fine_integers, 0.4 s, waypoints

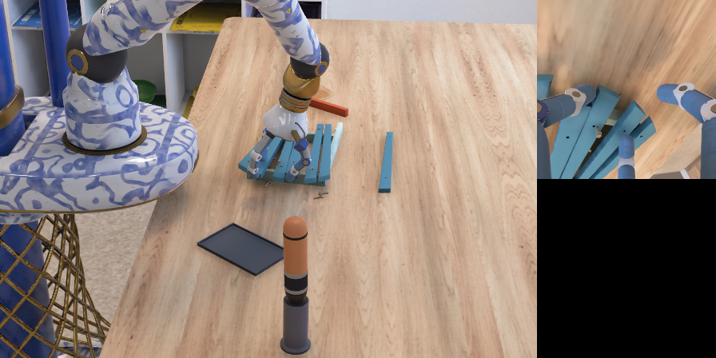R 369 87 50, -31 4 -95, -94 13 31, 70, tips 0 -43 146, 37 22 146, -37 22 146. Base. Camera 485 -1508 903, -6 87 -48, 100 7 0
36865,8718,5034,19151,-21959,-3423,7024,0,-4325,14619,3733,2151,14617,-3723,2155,14646,0,0,0

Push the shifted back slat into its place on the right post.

36337,8738,5013,19148,-21969,-3425,7068,0,-4345,14622,3762,2159,14619,-3744,2175,14650,11,-8,-1
